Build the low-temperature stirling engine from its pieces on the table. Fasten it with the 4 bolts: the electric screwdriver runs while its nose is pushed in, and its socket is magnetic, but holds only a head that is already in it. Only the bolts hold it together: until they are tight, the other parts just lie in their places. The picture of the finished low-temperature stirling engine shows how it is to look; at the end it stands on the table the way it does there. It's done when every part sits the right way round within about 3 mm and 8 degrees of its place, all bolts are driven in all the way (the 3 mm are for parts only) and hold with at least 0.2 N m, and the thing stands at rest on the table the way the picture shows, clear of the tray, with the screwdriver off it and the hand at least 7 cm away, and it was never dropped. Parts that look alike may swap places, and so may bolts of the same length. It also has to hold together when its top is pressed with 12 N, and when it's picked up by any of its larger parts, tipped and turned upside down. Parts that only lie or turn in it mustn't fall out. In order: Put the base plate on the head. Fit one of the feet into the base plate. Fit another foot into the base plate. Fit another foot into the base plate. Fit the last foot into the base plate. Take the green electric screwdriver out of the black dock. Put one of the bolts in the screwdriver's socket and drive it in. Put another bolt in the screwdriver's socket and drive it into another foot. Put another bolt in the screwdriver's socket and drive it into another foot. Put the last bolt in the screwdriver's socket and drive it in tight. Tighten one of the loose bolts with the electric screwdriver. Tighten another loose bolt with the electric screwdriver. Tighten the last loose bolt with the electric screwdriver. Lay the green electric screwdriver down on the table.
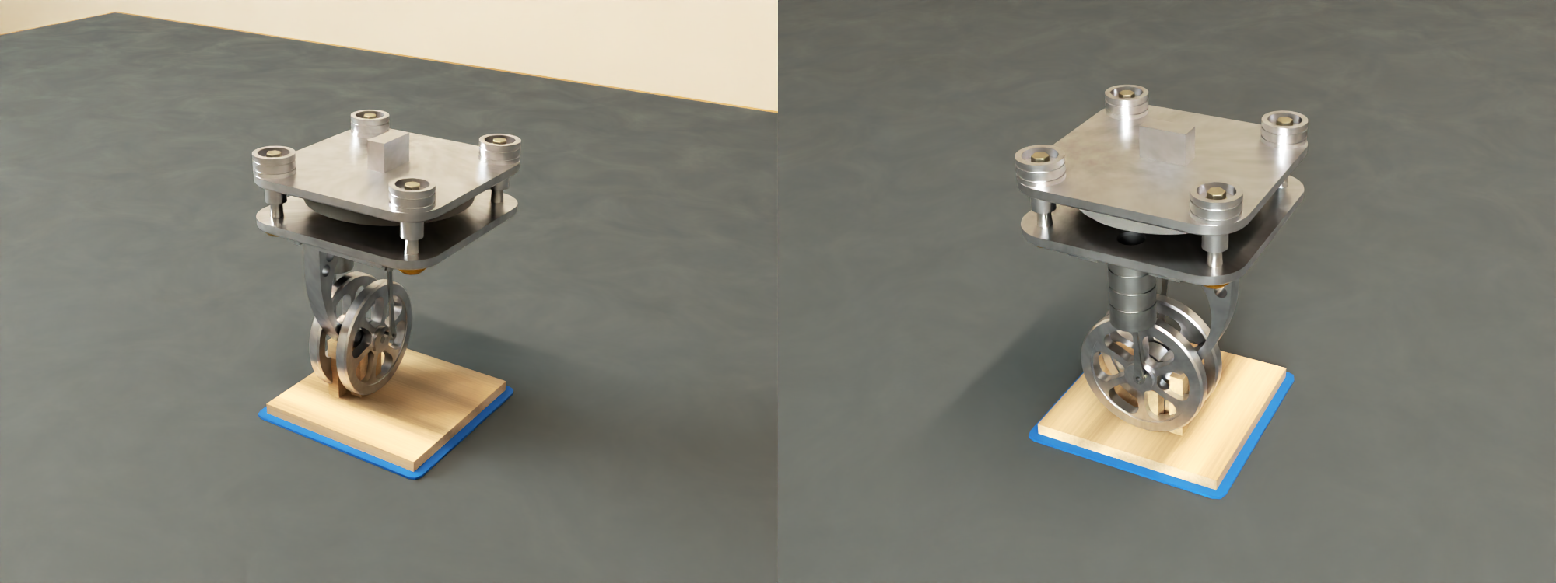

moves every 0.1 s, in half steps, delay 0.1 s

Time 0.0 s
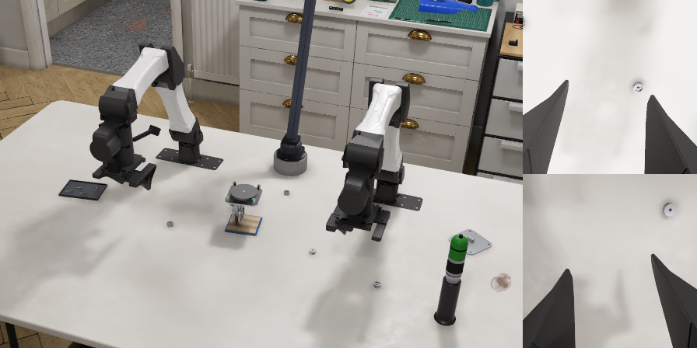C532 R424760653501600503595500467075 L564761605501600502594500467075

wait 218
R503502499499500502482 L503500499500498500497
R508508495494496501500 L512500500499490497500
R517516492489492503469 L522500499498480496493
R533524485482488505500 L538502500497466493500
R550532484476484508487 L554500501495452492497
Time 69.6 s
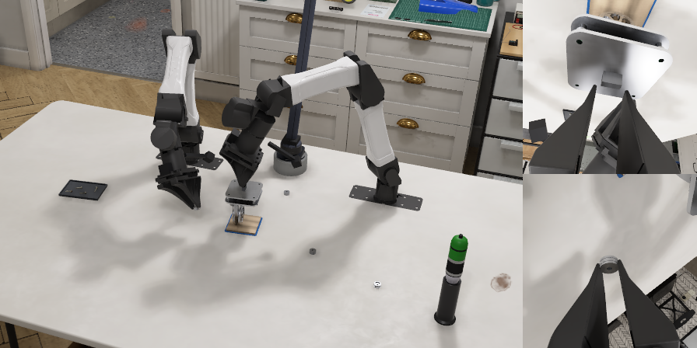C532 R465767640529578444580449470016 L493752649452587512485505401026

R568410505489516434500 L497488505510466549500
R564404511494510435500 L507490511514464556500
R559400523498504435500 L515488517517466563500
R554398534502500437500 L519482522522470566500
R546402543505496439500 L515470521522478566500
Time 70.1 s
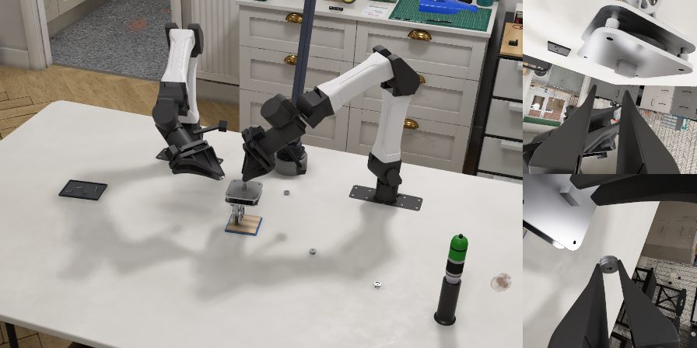C532 R481744643559549436538413468016 L494749651417555501509516402026

R541406552508490441500 L510446518523484569500
R537412558511484445500 L508424514525490570500
R528424557511484455500 L508402514523498569500
R519440552510484466500 L511394516519504564500
R512458541508488476500 L519400522514510556500
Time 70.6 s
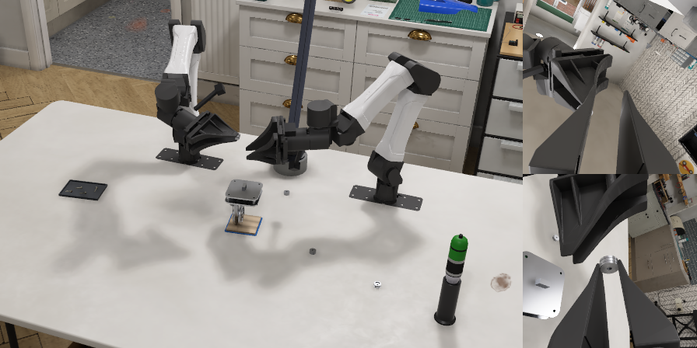C532 R490723655581522446500408462016 L496732655400500498502540408026

R508474529507490485500 L527418524511512547500
R502486515 L527444521506510532500
R500494507502498497500 L521464515504508519500
hold
L505496503501502503500
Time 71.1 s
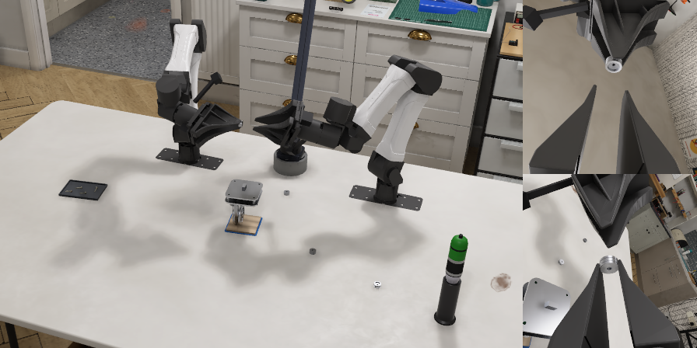C532 R491718660586517451494410458016 L500716659405470504482544412026

L503500502
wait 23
L497502501
L493502500
L488502497
L483500501502500501500
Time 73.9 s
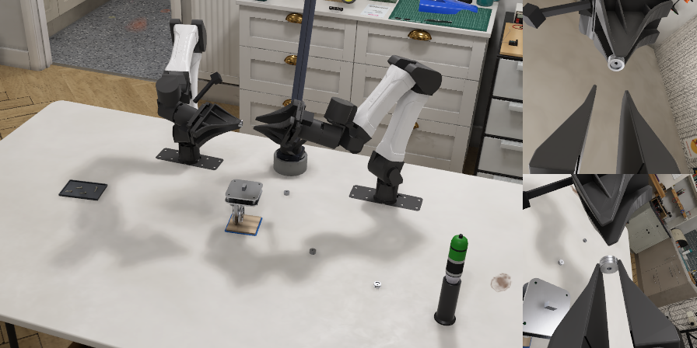C532 R492718660586517451494410458016 L500716659405469504482544412026

L477500502
L475498503
L476498501
L477496502
L482498503
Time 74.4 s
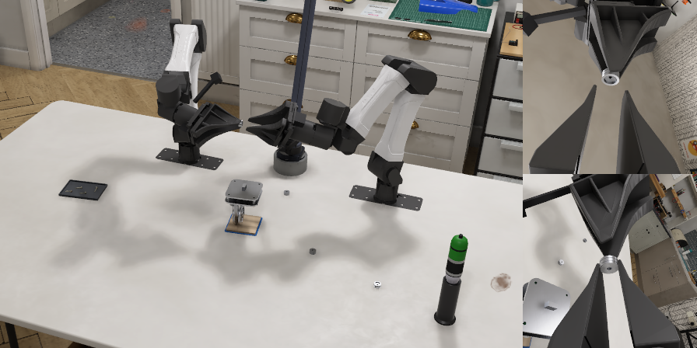C532 R492718660586517451494410458016 L495717660405469504482545413026

L485498502
L490498501
L490496501
hold
L494496501
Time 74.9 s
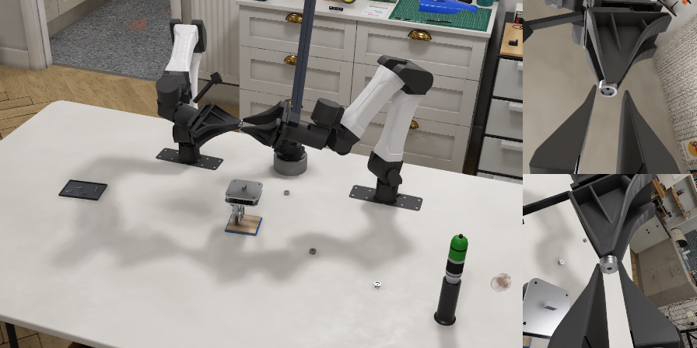C532 R492718660586517451494410458016 L492717660405469504482545413026

L497496501499500502494
hold
L498496499499500502494
hold
L497498501500500500494
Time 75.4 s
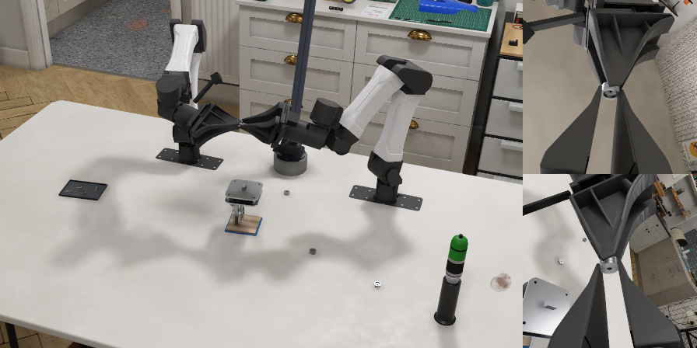C532 R491718660586517451494410458016 L492717660405469504482545413017

hold
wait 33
R501498503498498499515
R501498503498498499511
hold
R499500502500500500500
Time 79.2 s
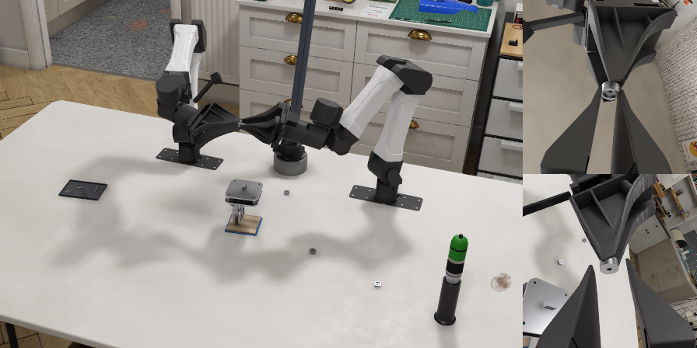C532 R492718660586517451494409458027 L492717660405469504482545413016

hold
R501500503
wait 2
R496500502
R491498504
R483500504 L501498498
R473500502498502503500 L503500495501498498500
R467504500493504507500 L503504492501498494500
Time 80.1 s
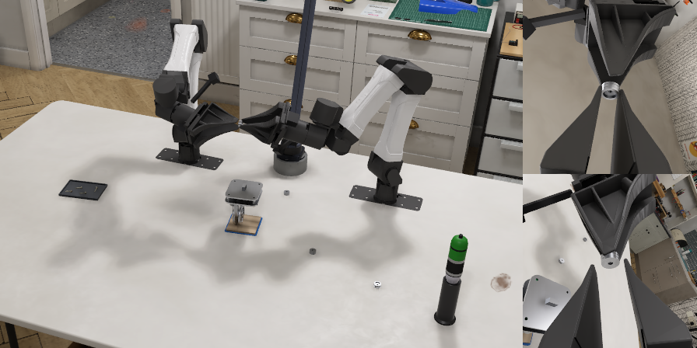C532 R489719660586517451494410458027 L492717660405469504482545413016

R462512493486508515500 L496514481502492485500
R460524484481510526500 L487528468503486473500
R454536476475514541500 L480544457504480460500
R448548470470516552500 L481560451502478447500
R443556471469514561500 L495570455499476438500
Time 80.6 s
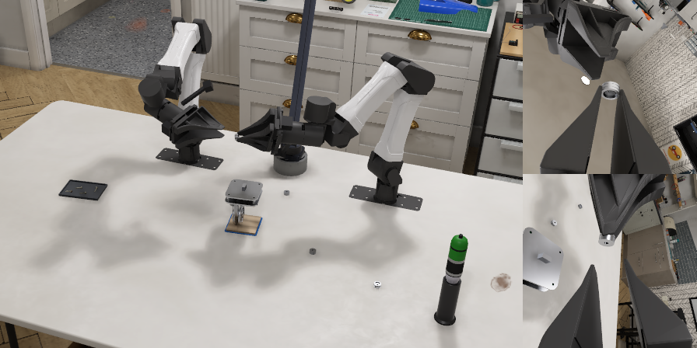C532 R479724657576527441512405472027 L489725654401492494501550413016

R439560473473510566500 L517572466496480431500
R432560481478506569500 L540570478495486429500
R428558488483504569500 L552560488495492429500
R422556496489498571500 L552550488495496429500
R420552504493494571500 L542540486496502427500
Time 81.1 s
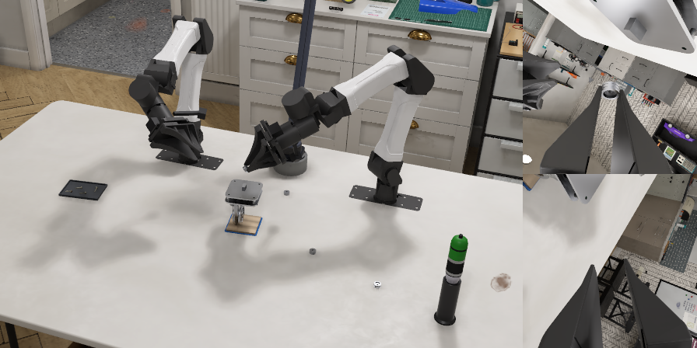C532 R463739652550550429561422488027 L496742647415549481539534414016

R416546514498488572500 L524532477501506427500
R412540523502484572500 L510528473503508427500
R411534529506480570500 L498530473505510435500
R415528534511478566500 L497530479506510445500
R424522535513478558500 L500526486506508461500
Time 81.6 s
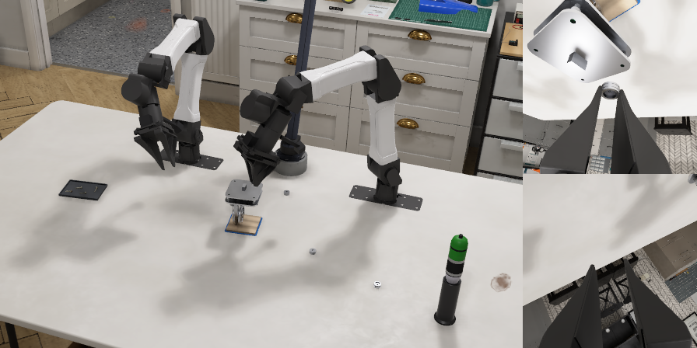C532 R443750657522572434596470499027 L500750641455588485546509411016

R438514532514480546500 L501518491504506474500
R454508525510484532500
R471502517508490521500
R486500508 L500500500499500497500
R493500503502498504500
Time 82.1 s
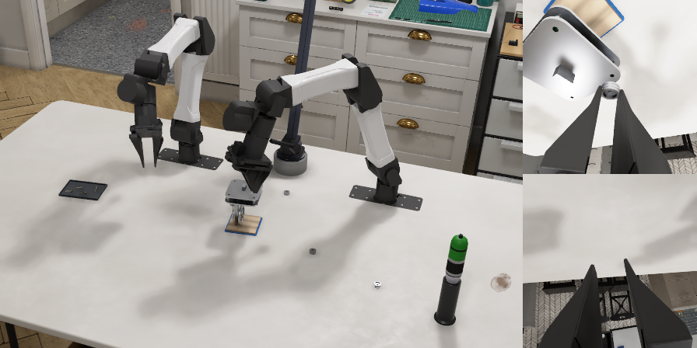C532 R431752664506582443599500511027 L500753640468594489544504410016

hold
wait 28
L500504500
L498508499
L498512503
L498514503
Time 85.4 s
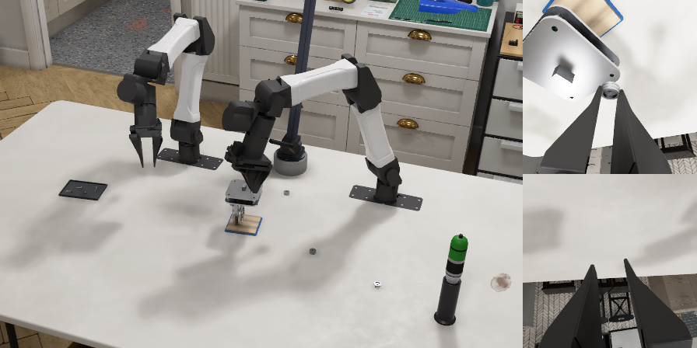C532 R431752664506582443599501512027 L500753639469594488544504410016

L502516501
L500512500
L499510502
hold
hold
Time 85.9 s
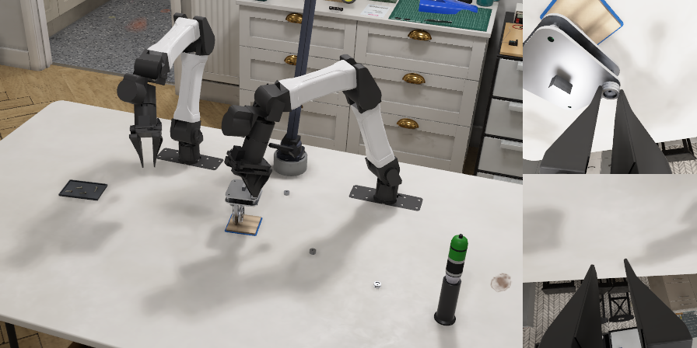C532 R431752664506582443599501512027 L500756640469594489544504410016

L500502500
hold
L499502502
hold
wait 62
L500500500499500502514
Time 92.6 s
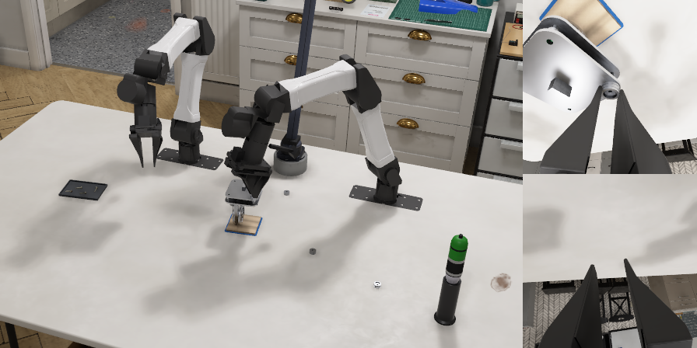C532 R431752664506582443599501512027 L500757640469595489544504410016

L500500500499500502508
hold
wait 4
L497496501
L497492501
L498486499
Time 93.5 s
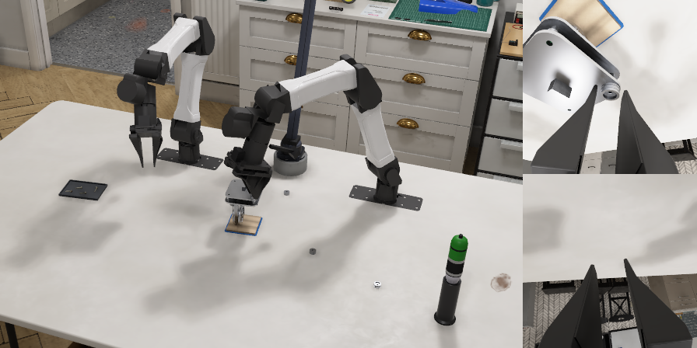C532 R431752664506582443599501512027 L500757640469594489544504410024

L503478492499498502500
L508472484498494503500
L518470467497490505500
L534474446497482505500
L546480430496476507500
